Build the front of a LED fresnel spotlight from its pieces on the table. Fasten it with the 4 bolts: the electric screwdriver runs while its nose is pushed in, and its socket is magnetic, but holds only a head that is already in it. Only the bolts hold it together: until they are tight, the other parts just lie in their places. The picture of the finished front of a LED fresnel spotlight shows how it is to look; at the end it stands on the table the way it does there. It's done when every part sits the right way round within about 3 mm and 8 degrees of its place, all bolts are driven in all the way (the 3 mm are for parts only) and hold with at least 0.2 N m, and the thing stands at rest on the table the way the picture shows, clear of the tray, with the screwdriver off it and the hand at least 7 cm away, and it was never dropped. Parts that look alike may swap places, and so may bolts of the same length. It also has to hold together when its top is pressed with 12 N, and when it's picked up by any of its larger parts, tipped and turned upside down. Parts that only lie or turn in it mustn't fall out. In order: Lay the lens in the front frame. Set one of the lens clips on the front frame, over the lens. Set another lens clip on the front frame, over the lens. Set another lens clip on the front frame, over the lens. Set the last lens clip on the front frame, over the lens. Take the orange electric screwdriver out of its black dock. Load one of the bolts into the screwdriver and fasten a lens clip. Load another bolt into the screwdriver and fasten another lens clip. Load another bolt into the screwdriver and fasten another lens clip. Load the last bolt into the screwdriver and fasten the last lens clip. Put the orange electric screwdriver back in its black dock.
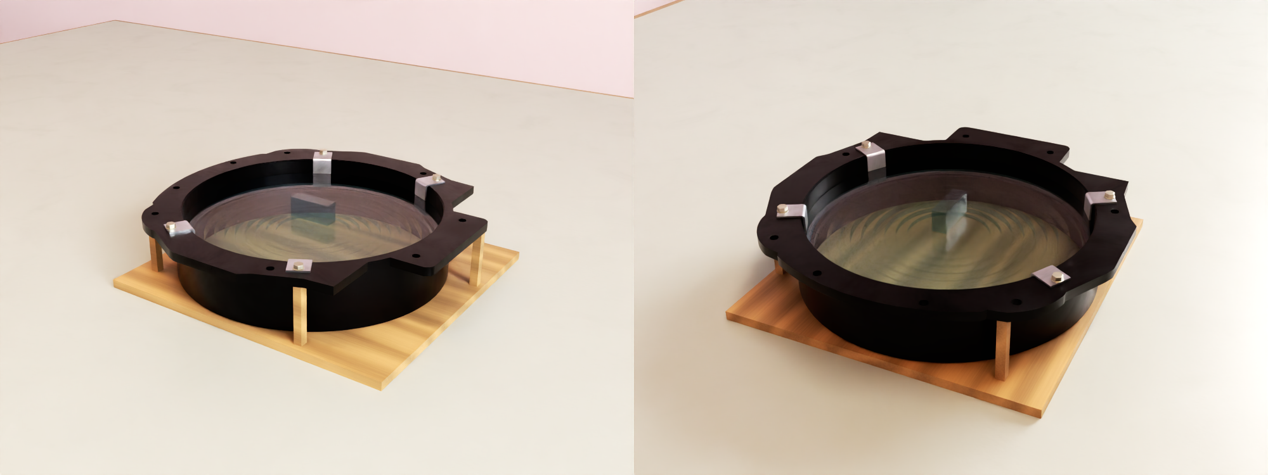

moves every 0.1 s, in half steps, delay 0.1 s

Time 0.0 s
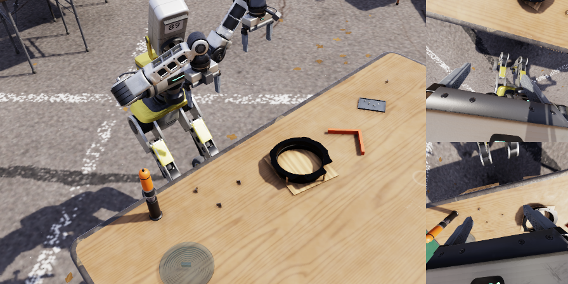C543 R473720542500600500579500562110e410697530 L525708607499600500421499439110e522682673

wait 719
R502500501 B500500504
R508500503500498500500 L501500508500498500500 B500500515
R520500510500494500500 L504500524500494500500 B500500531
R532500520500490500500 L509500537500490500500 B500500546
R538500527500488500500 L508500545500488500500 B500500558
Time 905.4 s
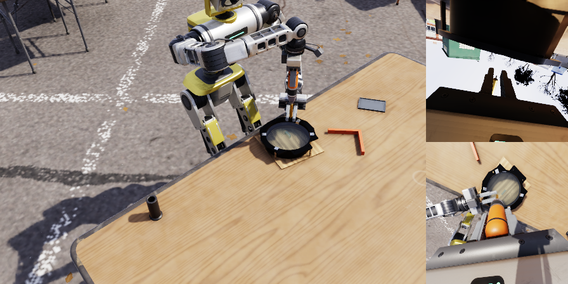C543 R555725566500600501479501402036e486679544 L555771566479510403598501479015e573770691

R500474500
R500482500
R500488500
hold
hold
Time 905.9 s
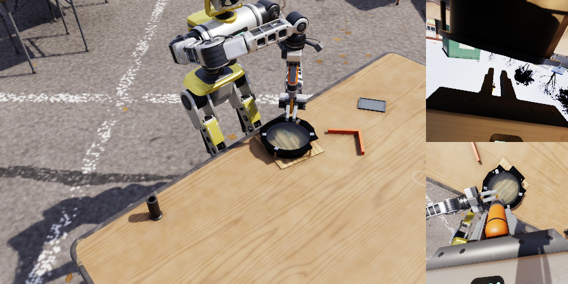C543 R555720566500600500479501402036e486676545 L555771566479510403598501479015e573770691

hold
hold
hold
hold
hold
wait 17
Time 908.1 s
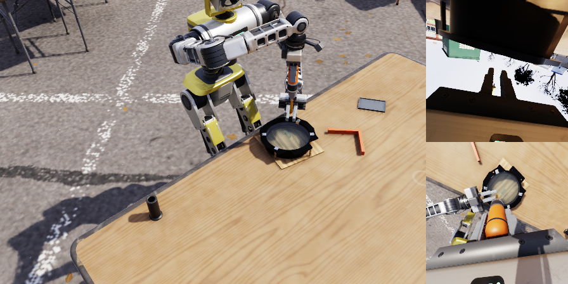C543 R555720566500600500479501402036e486676545 L555771566479510403598501479015e573770691

hold
hold
hold
hold
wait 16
R496494495 L501498506
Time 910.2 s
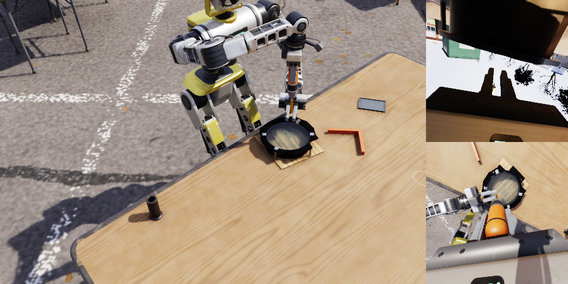C543 R555720566500600500479501402036e486676545 L555771566479510403598501479015e573770691

R491492488500502500500 L503496515
R482492471500508500500 L507488531
R471496452500512500500 L510478543
R461506436500516500500 L514468554
R453518428499518502500e444508474 L519460563
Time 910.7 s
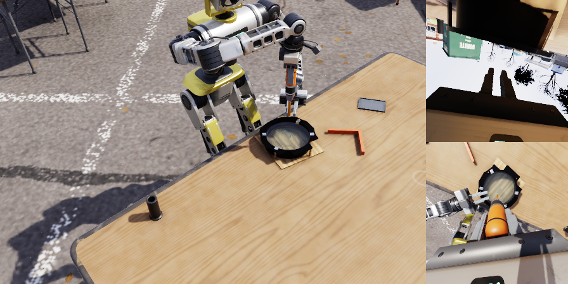C543 R551719560501600500474500403036e482677542 L556768572479510403598501480015e574767697

R453526428499520502500 L521458567
R456528433500520500500 L520462569
R465534445500516500500 L520470566
R473534456500512500500 L517476559
R485526473499508502500 L514484544
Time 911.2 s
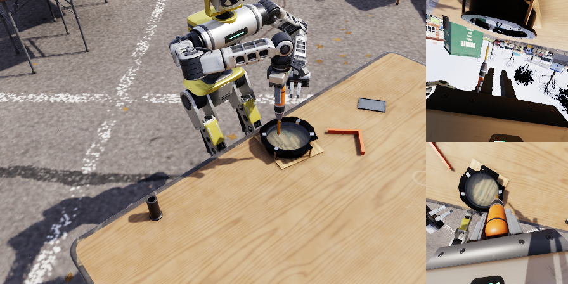C543 R539727542500600500458500409036e468681536 L562758590479510403598501479015e582749715

R493516487 L509490530
R498508496 L506496515
hold
L500500500
hold
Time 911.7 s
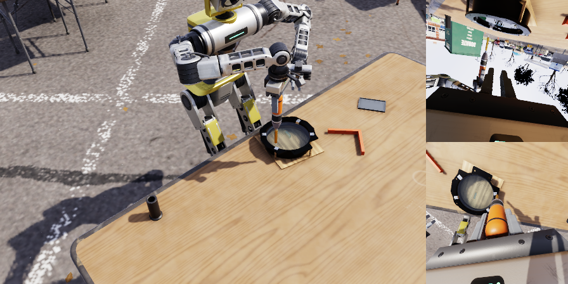C543 R537732538500600500455500411036e466684534 L564756597480510403598501480015e587738721

hold
hold
hold
hold
hold
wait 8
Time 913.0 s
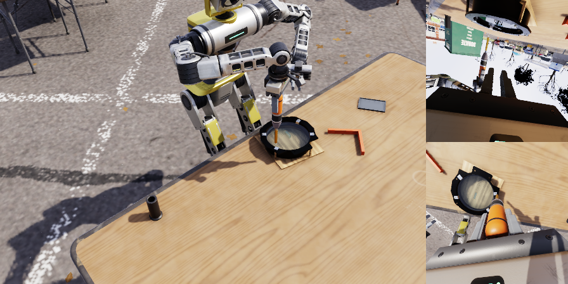C543 R537732538500600500455500411036e466684534 L564756597480510403598501480015e587738721

hold
hold
hold
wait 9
R499498502
R500506503
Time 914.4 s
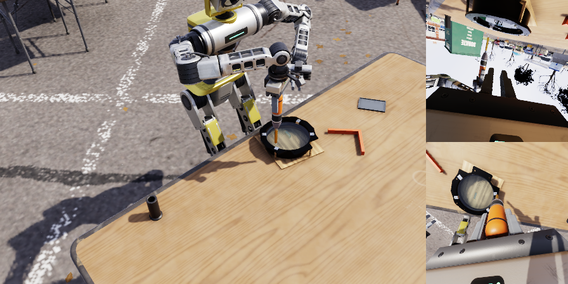C543 R537732538500600500455500411036e466684534 L564756597480510403598501480015e587738721

R502516501
R502520501
R502520501
R500516503
R500510500
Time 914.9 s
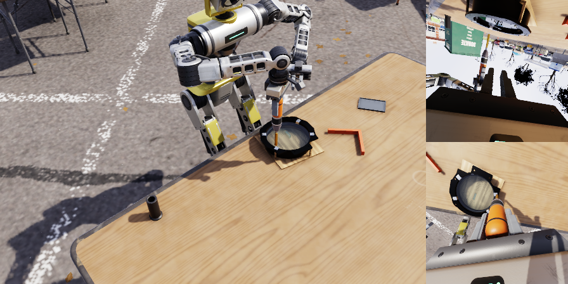C543 R538736538500600500455500411036e466686534 L564756597480510403598501480015e587738721

R500506500
R500504500
R499504502
R499504502
R500502500
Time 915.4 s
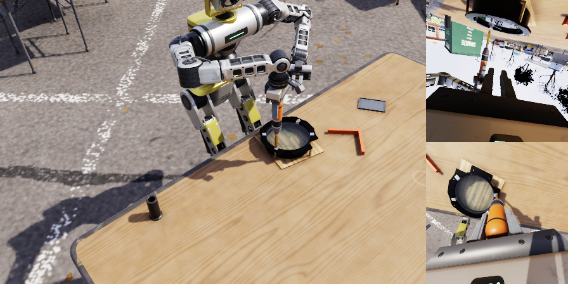C543 R538739538500600500455500411036e466687533 L564756597480510403598501480015e587738721

hold
R500498500
R500500500
hold
hold
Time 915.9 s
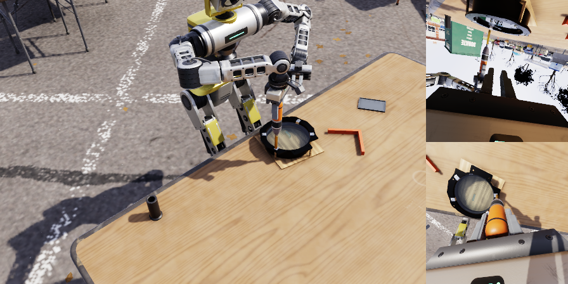C543 R538740538500600500455500411036e466687533 L564756597480510403598501480015e587738721

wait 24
R500500500
R500502500
R500502500
hold
hold
hold
hold
hold
hold
R500502500
hold
hold
hold
hold
hold
hold
hold
hold
hold
hold
hold
hold
hold
hold
hold
hold
hold
hold
hold
hold
hold
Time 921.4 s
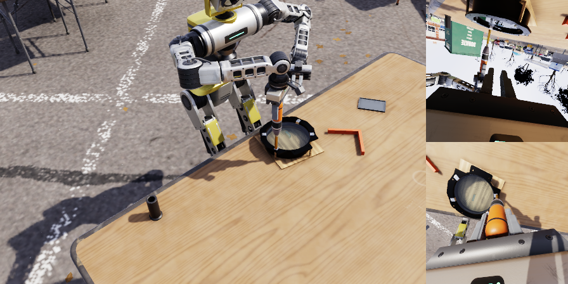C543 R538740538500600500455500411036e466687533 L564756597480510403598501480015e587738721

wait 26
R500502500
R500506500
R500508500
R500508500
R500508500
R500510500
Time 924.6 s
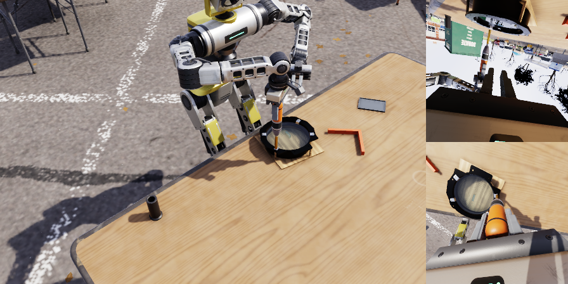C543 R538741538500600499455499411036e466688533 L564756597480510403598501480015e587738721

hold
hold
R501510498
hold
R500510500
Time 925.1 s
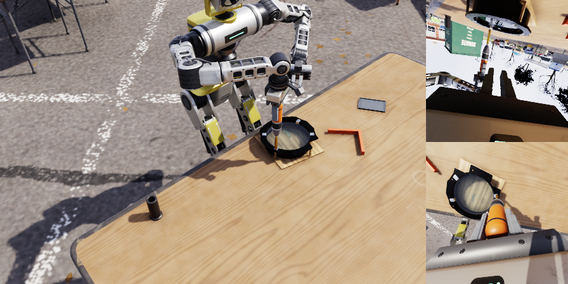C543 R538741538500600499455499411036e466688533 L564756597480510403598501480015e587738721

R500510500
R500510500501500498500
hold
hold
hold
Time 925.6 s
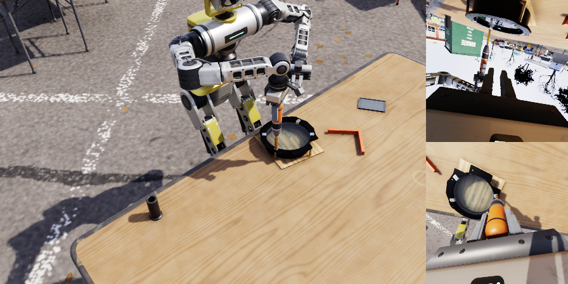C543 R538742538500600499455499411036e466688533 L564756597480510403598501480015e587738721

R501510498
hold
hold
hold
hold
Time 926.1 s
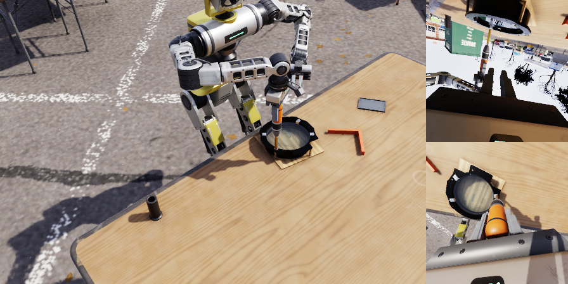C543 R538742538500600500455500411036e466688533 L564756597480510403598501480015e587738721

hold
R500510500
hold
hold
hold
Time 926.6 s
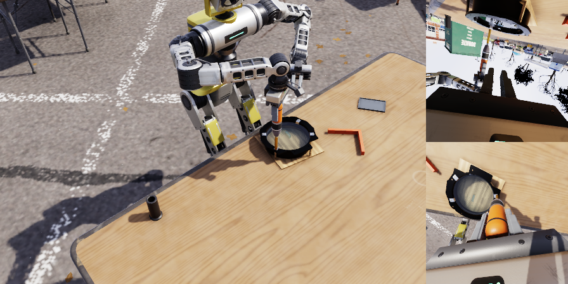C543 R538742538500600499455500411036e466688533 L564756597480510403598501480015e587738721

hold
R500510500
R500512500
hold
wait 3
Re504568488
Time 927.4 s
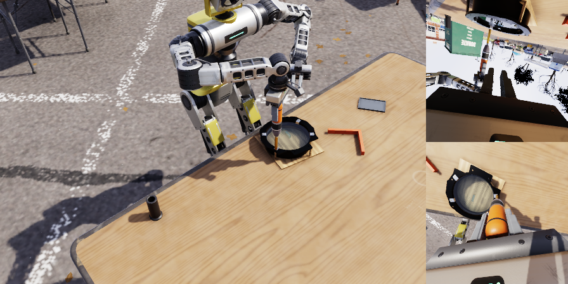C543 R538742538500600499455500411036e466688533 L564756597480510403598501480015e587738721

R500508500
R500500497
R500492500
R499484502
R499474502
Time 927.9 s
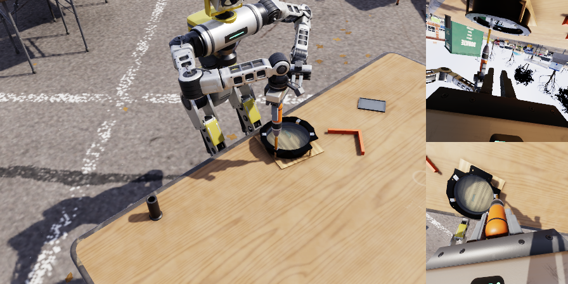C543 R538741538500600500455500411036e466696532 L564756597480510403598501480015e587737721

R500456500
R502454501
R502466501
R500478500
R500488500
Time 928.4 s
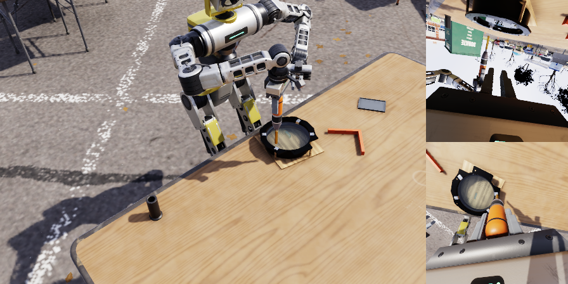C543 R538733538500600500455500411036e467692532 L564756597480510403598501480015e587737721

hold
hold
hold
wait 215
R496492499
R491486498500504500500
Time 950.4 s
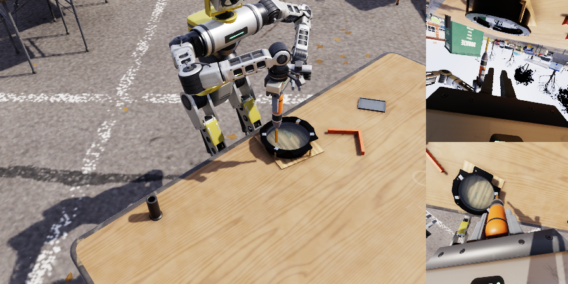C543 R538732538500600500455500411036e467692532 L564756597480510403598501480015e587737721

R472482491500510500500
R452480483500514500500
R430484473500520500500
R415490469500526500500
R407494466500528500500
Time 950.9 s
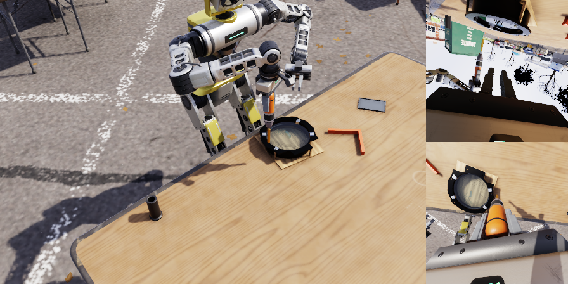C543 R528728535500600500445500416036e457691531 L564756597480510403598501480015e587737721

R404492463500528500500
R405492459502530501500
R406492457502530501500
R409490457499528502500
R410490456499528502500
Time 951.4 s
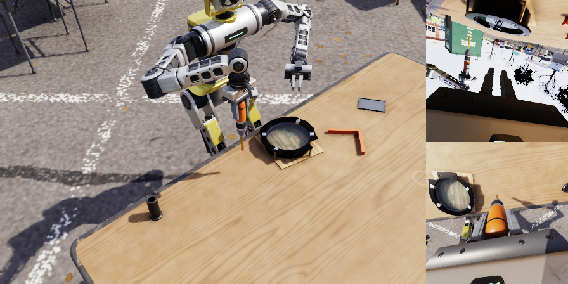C543 R502727524500600500425500434036e433694533 L564756597480510403598501480015e587737721

R413490452500528500500
R416492452500528500500
R417494450500528500500
R418494446500530500500e457504522
R418494446500530500500
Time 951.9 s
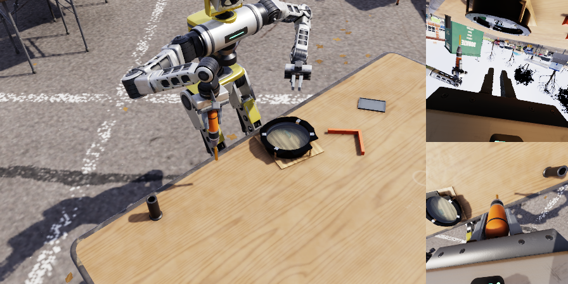C543 R478725511500600500410500457036e417697539 L564756597480510403598501480015e587737721

R417494448499528502500
R415494446499528502500
R415494446500528500500
R415494446500530500500
R416494445499530502500
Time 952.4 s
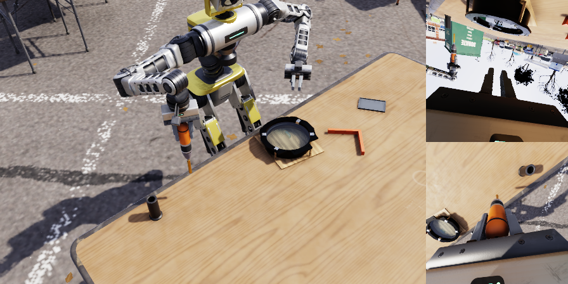C543 R455724496500600500402500483036e409699544 L564756597480510403598501480015e587737721

R417494443499528502500
R419494444500528500500
R424494448500528500500
R430496450499526502500
R447496461499518502500
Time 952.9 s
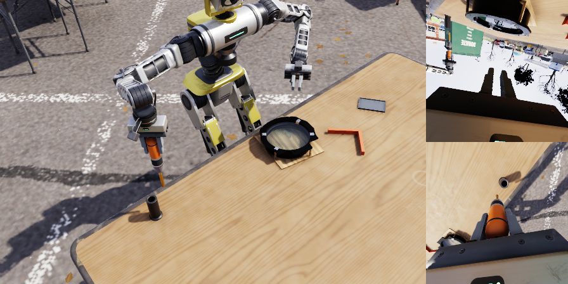C543 R432724481501600501401500511036e410698543 L564756597480510403598501480015e587737721

R466496476497512500500
R484494488
hold
hold
R503498500
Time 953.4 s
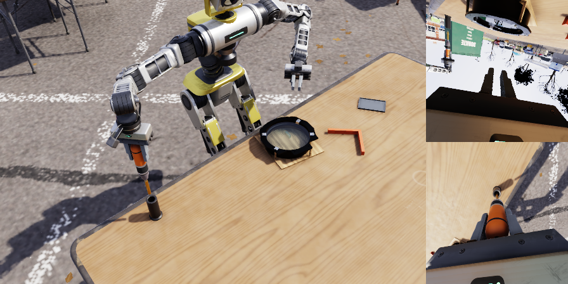C543 R423723475500600499402501521036e413696541 L564756597480510403598501480015e587737721

hold
hold
hold
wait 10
R499506502
R499518502
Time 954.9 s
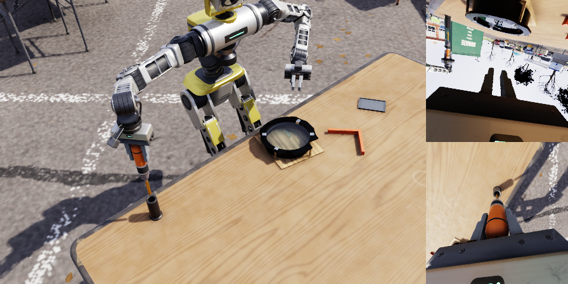C543 R424724475500600499402500520036e413696541 L564756597480510403598501480015e587737721

R499534502
R500546500
R500554500
R500556500
R500556500
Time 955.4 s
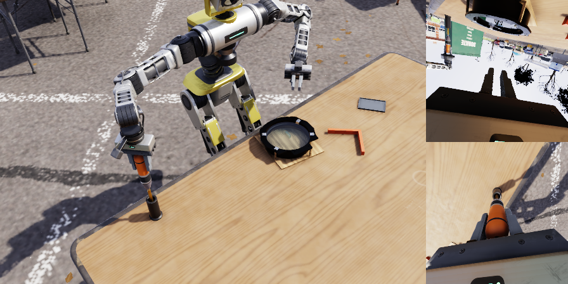C543 R424736475500600499402500520036e409700543 L564756597480510403598501480015e587737721

R502552501
R502538501
R499522502
R499508502
hold
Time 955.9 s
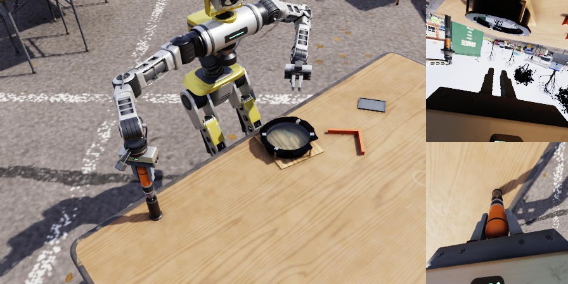C543 R424747475500600499402500521036e407704545 L564756597480510403598501480015e587737721

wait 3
R502500501
R502504501
R500506500
R500506500
R500508500
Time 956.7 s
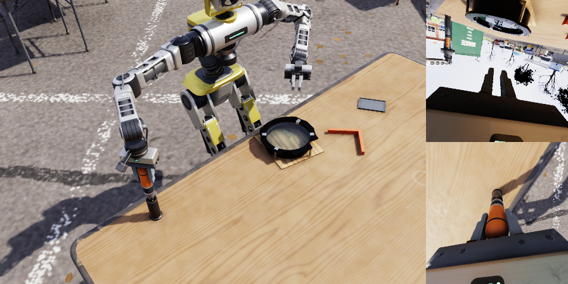C543 R424749475500600499402500521036e407704545 L564756597480510403598501480015e587737721

R500508500
R500508500
R499508502
R499508502
R500508500
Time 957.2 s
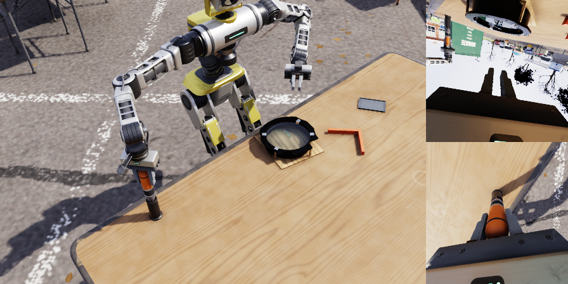C543 R424752475500600499402500521036e406705545 L564756597480510403598501480015e587737721

R502506501
hold
R500498500
hold
hold
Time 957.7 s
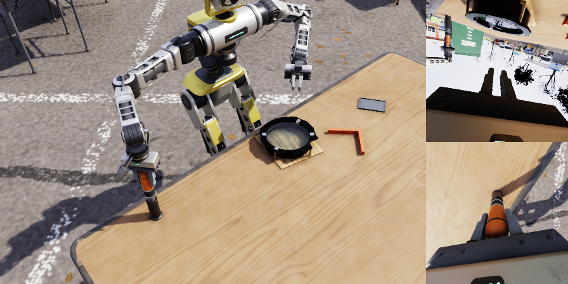C543 R424753475500600499402500520036e406705545 L564756597480510403598501480015e587737721

hold
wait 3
R500500503500500500526
hold
hold
hold
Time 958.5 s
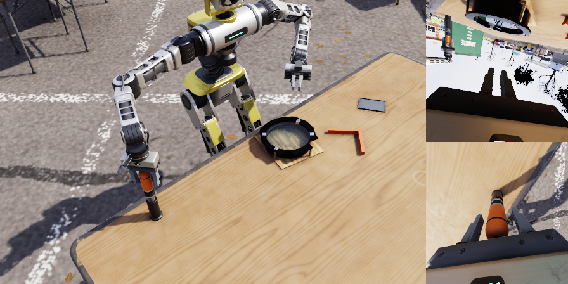C543 R424753475500600499402500520062e406705545 L564756597480510403598501480015e587737721

hold
hold
R500494500
R500484500
R501468498
R501448498
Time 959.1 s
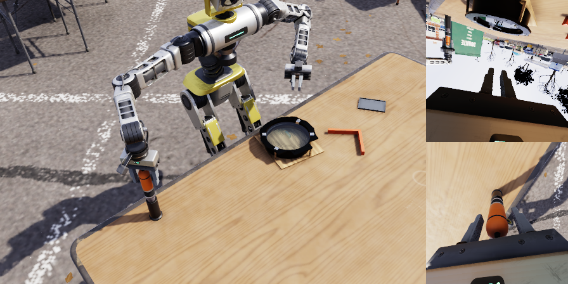C543 R424750475500600499402500521062e406704545 L564756597480510403598501480015e587737721

R500434500
R500428500
R500438500
R500456500
R500474500
